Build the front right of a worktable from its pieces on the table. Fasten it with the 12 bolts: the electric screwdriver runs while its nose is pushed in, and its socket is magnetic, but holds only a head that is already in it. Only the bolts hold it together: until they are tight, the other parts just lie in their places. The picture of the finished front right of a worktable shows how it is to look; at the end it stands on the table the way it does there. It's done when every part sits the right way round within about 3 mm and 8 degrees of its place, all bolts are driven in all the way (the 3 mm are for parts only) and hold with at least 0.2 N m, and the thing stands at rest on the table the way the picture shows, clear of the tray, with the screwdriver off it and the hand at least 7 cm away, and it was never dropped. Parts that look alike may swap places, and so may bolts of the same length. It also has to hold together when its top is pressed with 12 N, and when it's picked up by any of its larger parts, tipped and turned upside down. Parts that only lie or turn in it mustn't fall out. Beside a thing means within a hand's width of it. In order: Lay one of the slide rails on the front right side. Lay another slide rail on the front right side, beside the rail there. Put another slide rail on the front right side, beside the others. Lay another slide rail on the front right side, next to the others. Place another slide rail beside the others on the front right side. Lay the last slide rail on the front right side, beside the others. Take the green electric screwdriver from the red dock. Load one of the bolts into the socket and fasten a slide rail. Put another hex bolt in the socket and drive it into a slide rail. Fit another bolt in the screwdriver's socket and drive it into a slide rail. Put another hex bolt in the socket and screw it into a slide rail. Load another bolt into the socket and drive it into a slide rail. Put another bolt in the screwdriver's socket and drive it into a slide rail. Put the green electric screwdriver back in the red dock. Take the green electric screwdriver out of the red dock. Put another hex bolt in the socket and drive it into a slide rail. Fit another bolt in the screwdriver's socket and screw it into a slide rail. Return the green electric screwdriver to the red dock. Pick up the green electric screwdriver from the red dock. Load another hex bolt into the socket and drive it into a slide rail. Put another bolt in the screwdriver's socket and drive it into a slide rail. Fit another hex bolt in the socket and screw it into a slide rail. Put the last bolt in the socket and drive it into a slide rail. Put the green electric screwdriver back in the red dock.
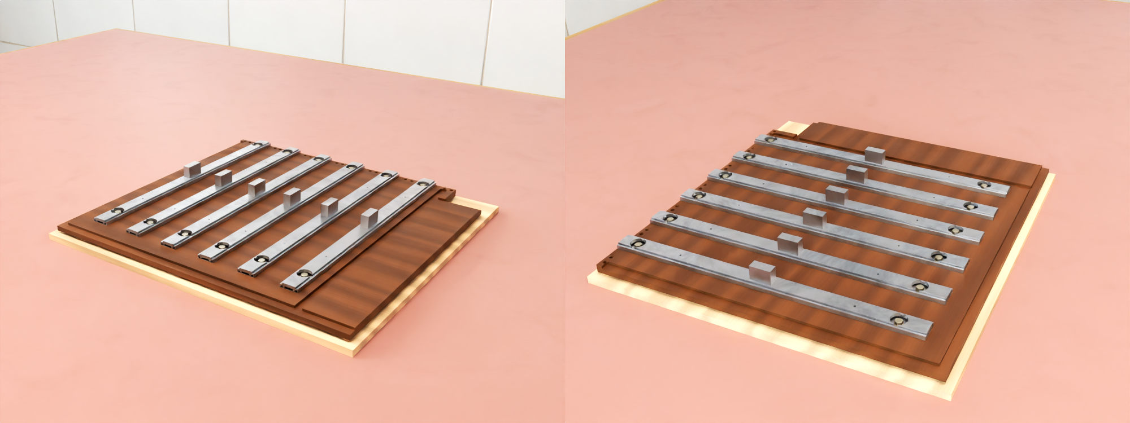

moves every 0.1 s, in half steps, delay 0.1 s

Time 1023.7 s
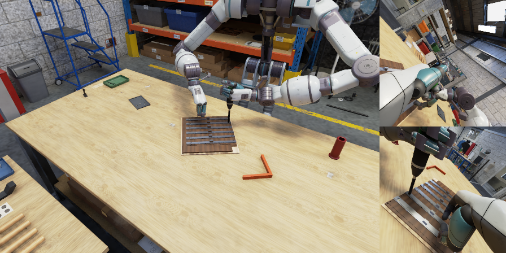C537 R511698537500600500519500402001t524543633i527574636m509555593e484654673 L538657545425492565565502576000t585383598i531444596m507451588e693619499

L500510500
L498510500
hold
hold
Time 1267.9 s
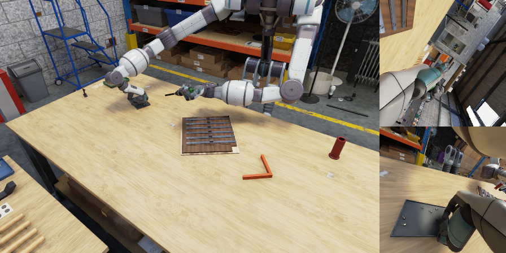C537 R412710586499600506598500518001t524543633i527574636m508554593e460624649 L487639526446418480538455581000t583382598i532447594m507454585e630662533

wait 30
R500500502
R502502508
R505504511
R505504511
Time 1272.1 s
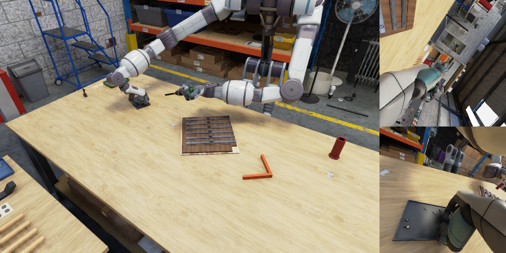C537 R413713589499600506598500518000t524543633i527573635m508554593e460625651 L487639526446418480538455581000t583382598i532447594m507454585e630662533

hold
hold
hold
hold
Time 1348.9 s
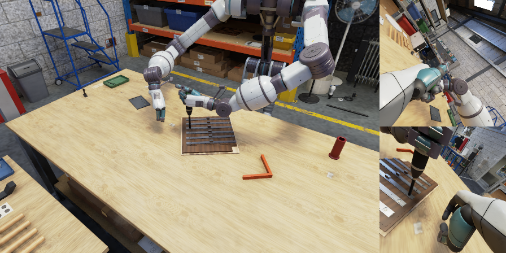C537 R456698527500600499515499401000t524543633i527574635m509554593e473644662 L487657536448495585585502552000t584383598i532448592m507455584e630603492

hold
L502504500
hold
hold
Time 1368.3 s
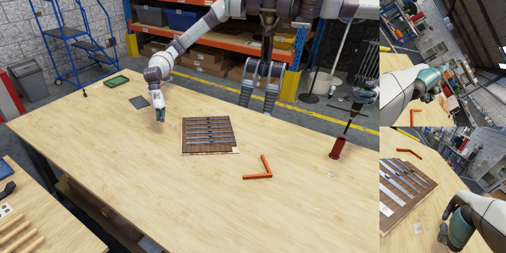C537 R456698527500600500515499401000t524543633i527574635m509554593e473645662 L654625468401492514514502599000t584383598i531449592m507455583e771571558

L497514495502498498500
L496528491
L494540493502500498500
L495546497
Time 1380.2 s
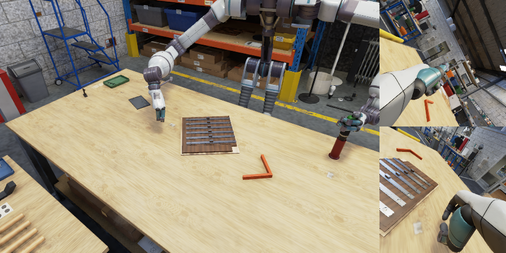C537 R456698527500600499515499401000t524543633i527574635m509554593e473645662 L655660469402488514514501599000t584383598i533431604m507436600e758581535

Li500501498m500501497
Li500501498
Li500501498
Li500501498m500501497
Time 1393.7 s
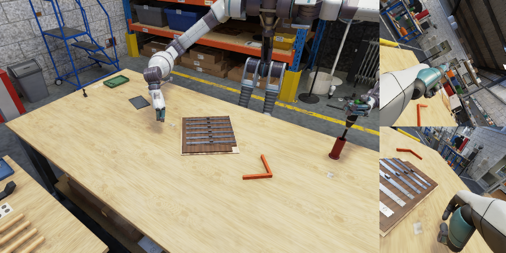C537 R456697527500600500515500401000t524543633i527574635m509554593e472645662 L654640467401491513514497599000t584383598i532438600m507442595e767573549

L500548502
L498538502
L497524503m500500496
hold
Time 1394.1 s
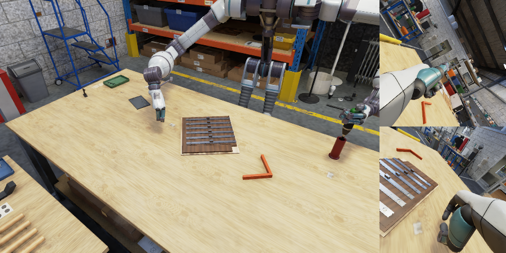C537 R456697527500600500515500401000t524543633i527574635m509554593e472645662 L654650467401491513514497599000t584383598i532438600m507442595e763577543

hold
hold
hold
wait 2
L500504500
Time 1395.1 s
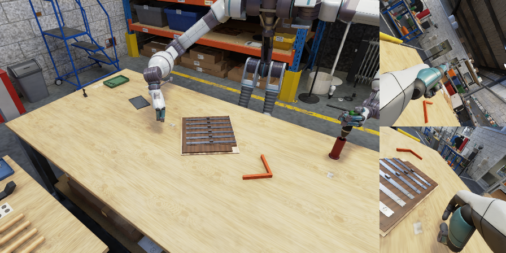C537 R456698527500600500515499401000t524543633i527574635m509554593e472645662 L653653467401491513514497599000t584383598i532438599m507443595e762578541

L498510502
L498512502
L498512500e491502486
L500510500
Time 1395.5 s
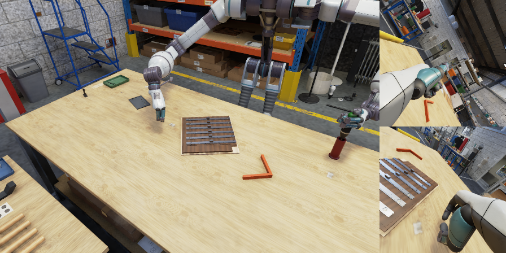C537 R456698527500600500515499401000t524543633i527574635m509554593e472645662 L653656468401491513514497599000t584383598i532438599m507443595e761579539

L500508498
L500516502502500498500i500501497
L498508500
L500508500
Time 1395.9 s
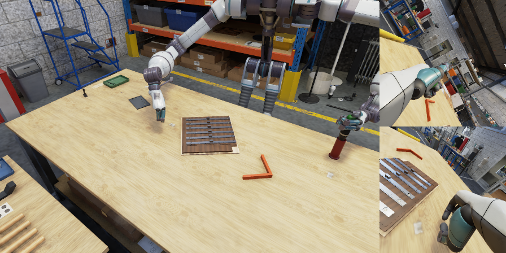C537 R456698527500600500515499401000t524543633i527574635m509554593e473645662 L653658467401491513514497599000t584383598i532438599m507443595e759580537

L500510500
L500510500m500500496
L500510500
L500498500
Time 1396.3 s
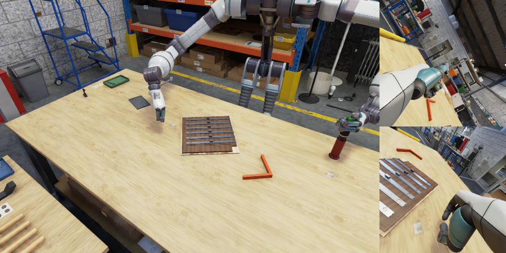C537 R456697527500600499515499401000t524543633i527574635m509554593e473644662 L653660467401491513513497599000t584383598i532439599m507443595e759580536

Lm500500496
hold
hold
hold
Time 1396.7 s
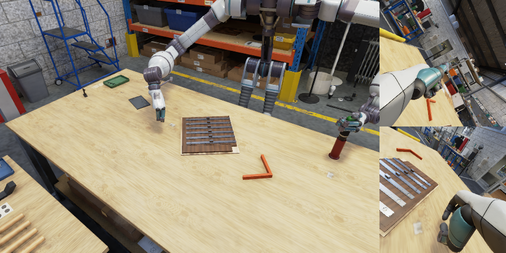C537 R456698527500600500515499401000t524543633i527574635m509554593e473644662 L653660467401492513513497599000t584383598i532439599m507443595e759580536

hold
Li500501497
hold
L498500500500500500500t499499500i500499502m500499503
Li500487517m500487519
Li501468528m500468536
Lm500455536
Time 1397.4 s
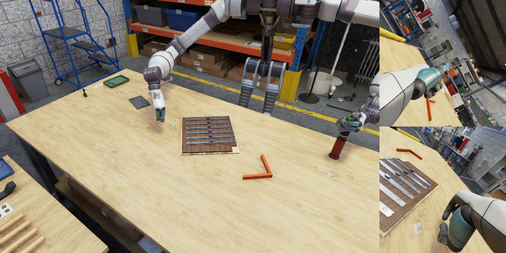C537 R456697527500600499515499401000t524543633i527574635m509554593e473644662 L653660467401491513513497599000t585383598i532437604m507441601e759580536

hold
Li501486504m500481508
Lm500493502
L500500500500500502500t498500500
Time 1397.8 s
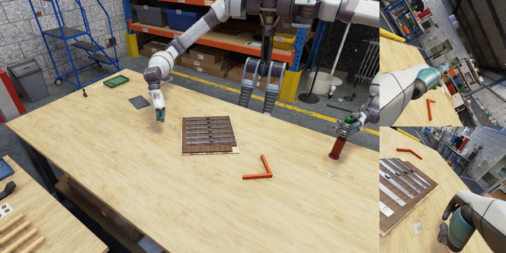C537 R456698527500600499515499401000t524543633i527574635m509554593e473644662 L653660467401492513513497599000t584382598i533406628m507397637e759580536

hold
hold
Lt499499500
Lt501500500
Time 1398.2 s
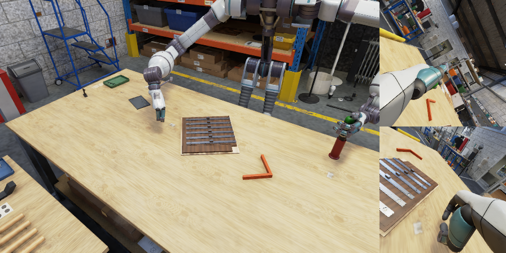C537 R456698527500600499515499401000t524543633i527574635m509554593e473644662 L653660467401491513514497599000t582382598i533399630m507395637e759580536

L502502502
L505502505498500498500
L508504507497500497500
L508502507
L508502507500500498500
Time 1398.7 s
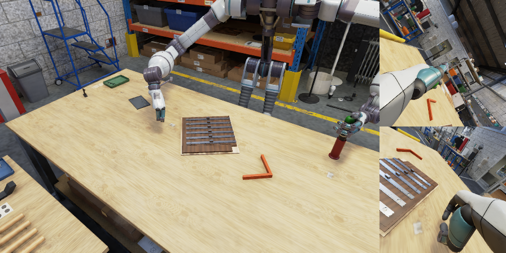C537 R456698527500600499515499401000t524543633i527574635m509554593e473644662 L654660468401493513514498599000t583382598i533399630m507395637e759580537

L507502505499500496500
L507500505497500497500
L507500505497500497500
L508502507
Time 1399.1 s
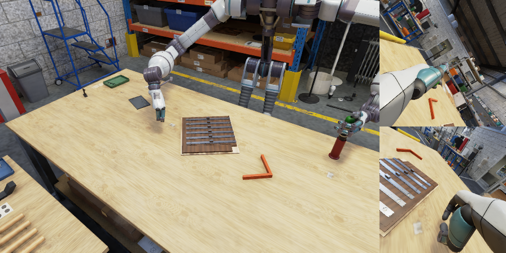C537 R456697527500600499515499401000t524543633i527574635m509554593e473644662 L656661469401495513513499599000t583382598i533399630m507395637e760579538

L508502507499500496500
L507502505
L507502505497500497500
L506504507
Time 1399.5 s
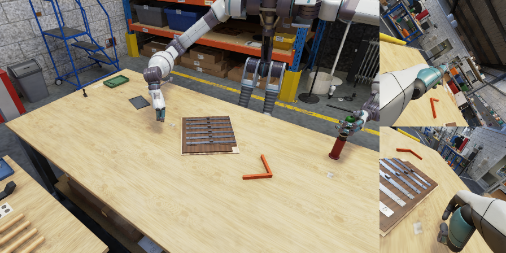C537 R456697527500600499515499401000t524543633i527574635m509554593e473644662 L657661471401498513513499599000t583382598i533399630m507395637e761578540

L505502505500500498500
L503502503500502498500
hold
hold
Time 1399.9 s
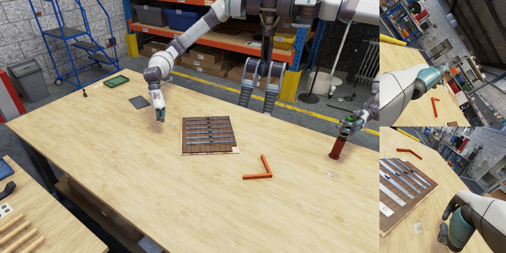C537 R456697527500600499515499401000t524543633i527574635m509554593e473644662 L658662472401500514514500599000t583382598i533399630m507395637e762578541

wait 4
L500502500
L500508500
L502512500
L500512500
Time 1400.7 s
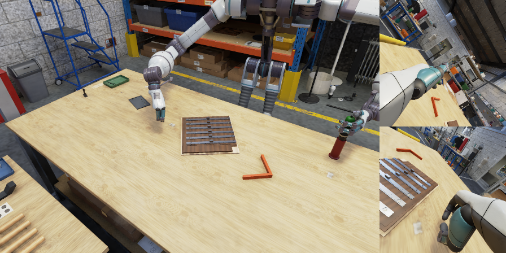C537 R456697527500600499515499401000t524543633i527574635m509554593e473644662 L658662472401500514514500599000t583382598i533399630m507395637e762578540

L500508500
hold
hold
hold
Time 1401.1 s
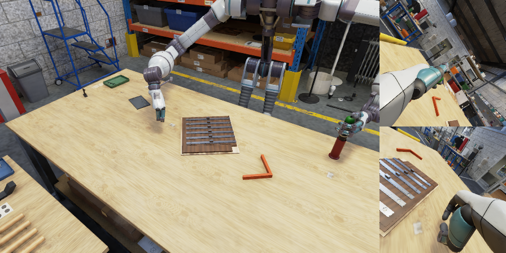C537 R456697527500600499515499401000t524543633i527574635m509554593e473644662 L658664472401500514514500599000t583382598i533399630m507395637e761579539

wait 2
L498500500
L496498499501498504500
L495498495501500506500
L493498495501500506500
L493496495501500506500
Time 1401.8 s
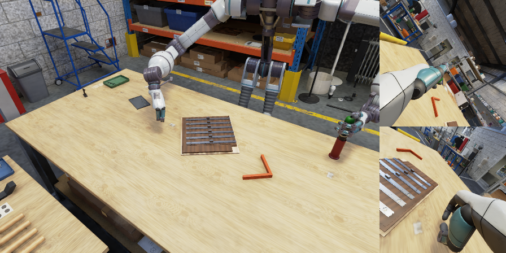C537 R456697527500600499515499401000t524543633i527574635m509554593e473644662 L658664471401497514514500599000t583382598i533399630m507395637e760580538

L493496497501500506500
L493496495499500506500
L493496495499500506500
L493496495501500506500
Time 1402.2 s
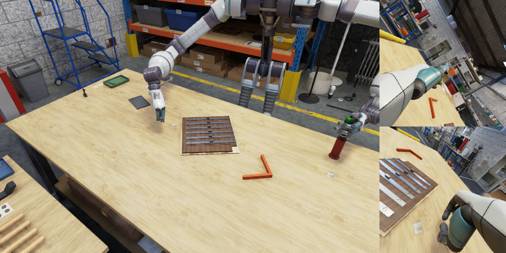C537 R456697527500600499515499401000t524543633i527574635m509554593e473644662 L656663471401493514514500599000t583382598i533399630m507395637e759581536

L495496495502500508500
L495498497
L498500498
hold
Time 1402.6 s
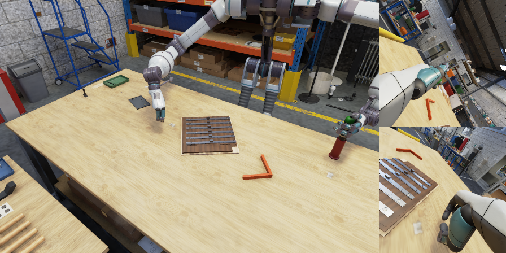C537 R456698527500600500515499401000t524543633i527574635m509554593e473644662 L655662470402489514514500599000t583382598i533399630m507395637e758582535

Li499510496m500511495
Li499516492m500518491
Li499516491m500517490
Li500514490m500515489
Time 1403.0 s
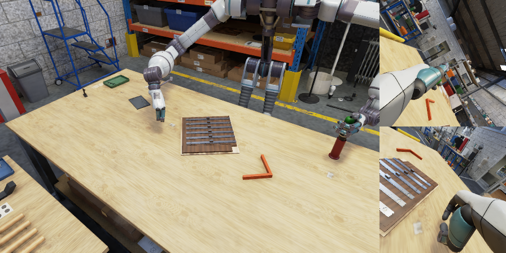C537 R456697527500600499515499401000t524543633i527574635m509554593e473644662 L655662470402488514514500599000t583382598i532408626m507405633e758582535

Li500512489m500513488
Li500505496m500512487
Li500496504m500510487
Li500494506m500509486
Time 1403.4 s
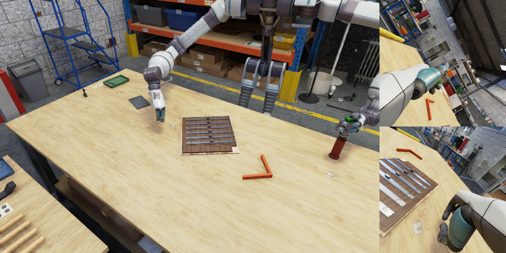C537 R456697527500600499515499401000t524543633i527574635m509554593e473644662 L655662470402489514514500599000t583382598i532424613m507423617e758582535

Lm500509486
Li500502498m500500499
L500500500m500501499
Li500503497m500501498
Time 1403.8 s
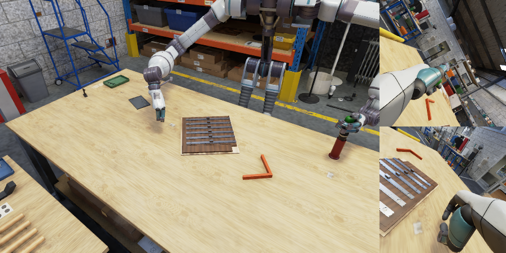C537 R456698527500600499514499401000t524543633i527574635m509554593e473644662 L655662470402488514514500599000t584383598i532419619m507433604e757582534

Li500504497m500501498
Li500504496m500501497
Li500504496m500501497
hold
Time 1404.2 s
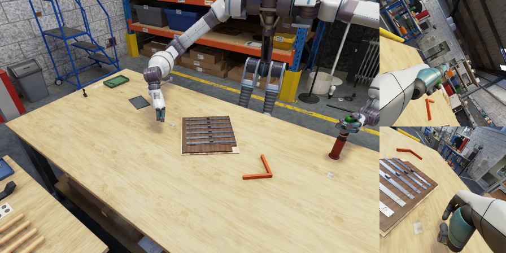C537 R456698527500600499515499401000t524543633i527574635m509554593e473644662 L655662470402488514514500599000t584383598i532424614m507432605e757582534

Li500502498
Li500502498m500501497
Li500502498
Li500502498
Li500502498m500501497
Li500502498
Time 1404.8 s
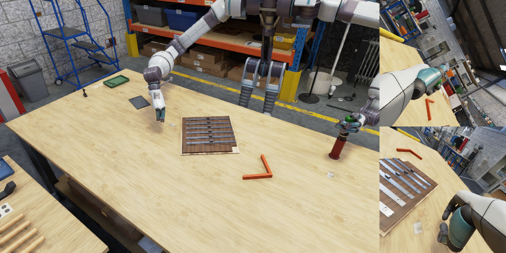C537 R456698527500600499515499401000t524543633i527574635m509554593e473644662 L655662470402488514514501599000t584383598i532427610m507433604e757582534

Li500502498m500501497
Li500502498m500501497
Li500502498
Li500502498m500501497
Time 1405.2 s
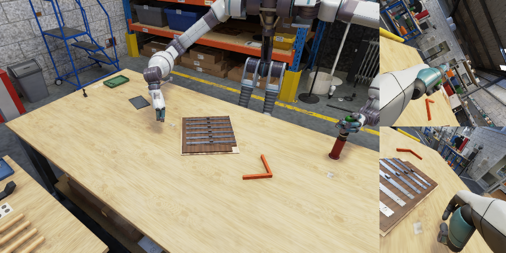C537 R456698527500600499515499401000t524543633i527574635m509554593e473644662 L655662470402488514514501599000t584383598i532429609m507434603e757582534

Li500502498m500501497
hold
Li499502498m500501497
L502490500
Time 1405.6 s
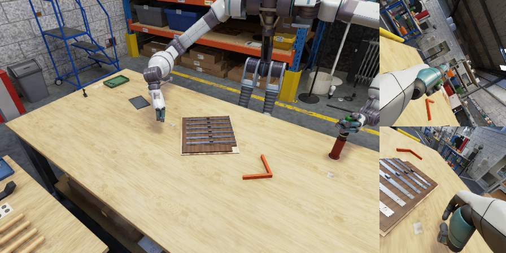C537 R456698527500600499515499401000t524543633i527574635m509554593e473644662 L655662470402488514514501599000t584383598i533430608m507435602e757582534

L502476498i500502498m500501497
L502458498i500502498m500501497
L502444500i500502498m500501497
L500436502i500502498
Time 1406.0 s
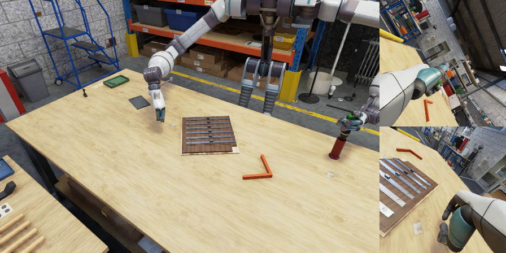C537 R456697527500600500515499401000t524543633i527574635m509554593e473644662 L655657469402488514514500599000t584383598i532432607m507436601e759580537

L500436502i500502498m500501497
L500438502
L500436502i500502497m500501497
L500436502
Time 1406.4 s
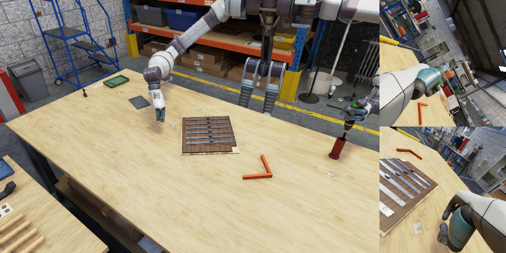C537 R456697527500600499515499401000t524543633i527574635m509554593e473644662 L655644469402487514514500599000t584383598i532434607m507438600e765575545

L502438502m500501497e522484544
L502446500i500502497
L500456502m500501497
L500468500
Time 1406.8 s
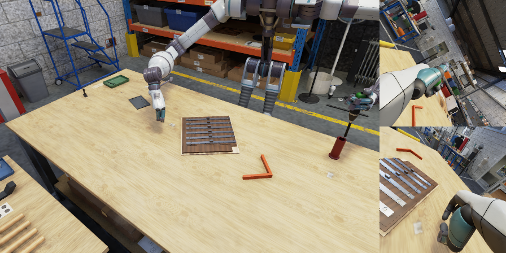C537 R456698527501600500515500401000t524543633i527574635m509554593e473645662 L655632470402488514514500599000t584383598i532435606m507439599e769571553

Lm500501497
Li500502497
hold
Lm500501497
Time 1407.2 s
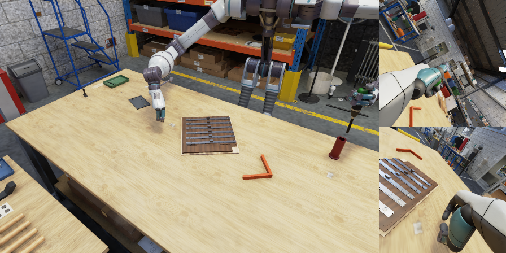C537 R456698527500600500515499401000t524543633i527574635m509554593e472645662 L655628470402488514514500599000t584383598i532436605m507441598e770570555

hold
hold
Lm500501497
hold
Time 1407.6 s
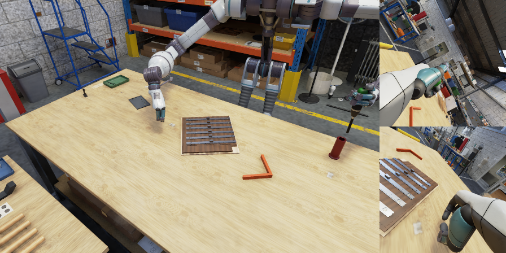C537 R456697527500600499515499401000t524543633i527574635m509554593e472645662 L655628470402488514514500599000t584383598i532437605m507442597e770570555

hold
Li500501497m500501497
hold
hold
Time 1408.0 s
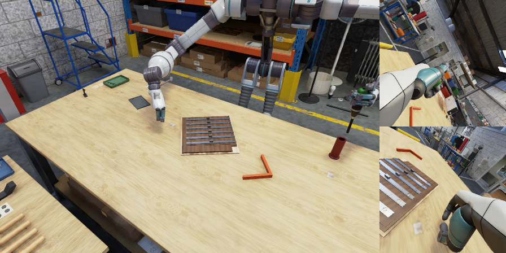C537 R456697527500600499515499401000t524543633i527574635m509554593e472645662 L655628470402488514514500599000t584383598i532437604m507442597e770570555

Li500501497m500501497
hold
hold
Li500501497m500500496
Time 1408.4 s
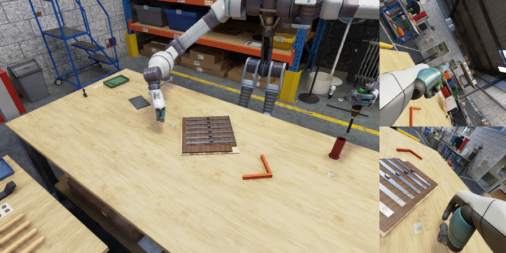C537 R456697527500600500515499401000t524543633i527574635m509554593e472645662 L655628470402488514514500599000t584383598i532437604m507443597e770570555

hold
hold
hold
Li500501497
hold
hold
Lm500501497
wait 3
Li500501497m500500496
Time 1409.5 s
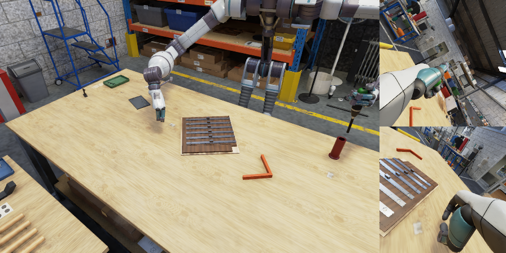C537 R456697527500600499515499401000t524543633i527574635m509554593e472645662 L655628470402488514514500599000t584383598i532438604m507443596e770570555

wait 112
R498500502 L497498503
R496502509502504500500 L483500506500500500500
R494502518505510497500 L464504512503500503500
R486504530507518494500 L439508522506500509500
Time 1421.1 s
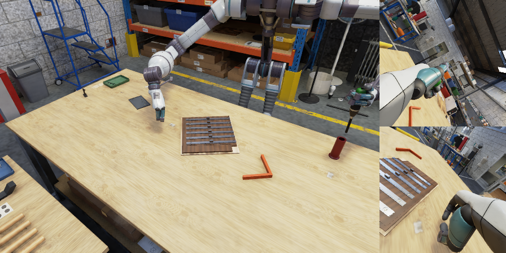C537 R455698528501600501512500401000t524543633i527574635m509554593e472645663 L653628470402487514514500599000t584383598i532438604m507443596e770570555

R480502539511526493500 L418508526509500512500
R478504550515532493500 L405508531509500514500
R478502556515536493500 L399506533510500516500
R476502559514538491500 L397508535512500516500e451532425
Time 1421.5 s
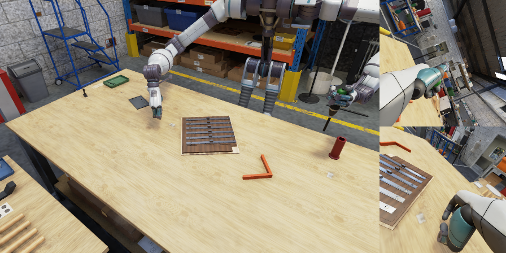C537 R452698537507599508492509401000t524543633i527574635m509554593e472643668 L635630476404475513514495599000t584383598i532438604m507443596e765575545

R476502559515538493500 L398508537512502516500i500501497
R474502557515538495500 L400504537510500516500
R475510563515538495500 L401508536511500514500
R471500562511540495500 L401500532512500516500e429546428
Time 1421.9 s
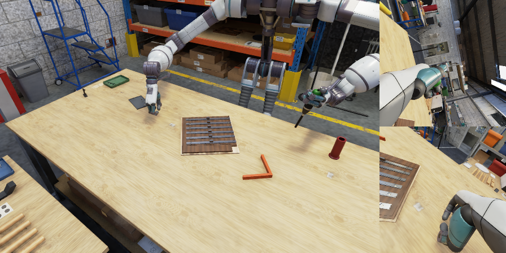C537 R447699551516597516465521408000t524543633i527574635m509554593e472639676 L614631484408462510516488598000t585383598i532438604m507443596e753583529

R471500562512540497500 L401504532510500516500
R475504561512540499500 L397510533512500516500
R474498557511540502500 L394508532512502516500e402560438
R472500557509540502500 L393508534512502516500i500501497
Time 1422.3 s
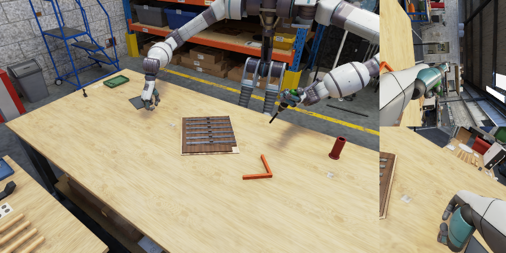C537 R441699564523596517440528425000t524543633i527574635m509554593e471636685 L593632490414450507518482597000t585383598i532438604m507443596e736594514

R469502556507540503500 L391504536512500516500e390566449
R471504554507540505500 L394508538514500515500
R470500552508540507500 L396510537514500515500e386570468
R471496554506540507500 L398510537512500516500m500500497
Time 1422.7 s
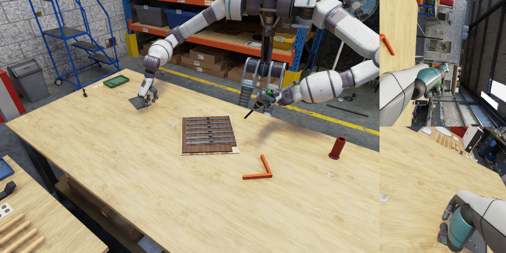C537 R435700575526596514420529448000t524543633i527574635m509554593e472633692 L570633497421439502522476595000t585383598i532438604m507443596e714608502

R472500557504540507500 L400510539513500513500e386566486
R474498557502540510500 L400508539513500513500
R475496555501540512500 L400506539513500513500e385560501
R477498552501540514500 L400506537514500515500
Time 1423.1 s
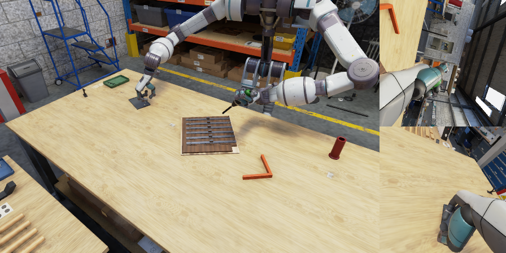C537 R429699587524597508406525475000t524543633i527574635m509554593e475632699 L549635505429430497525471592000t585383598i532438604m507443596e690623499

R476500550499538515500 L399506535516500515500e385556515
R474502551498538517500 L399508533515500513500
R473502553498538517500 L401504532515500513500e387546527
R472502551496536517500 L399504535515500513500
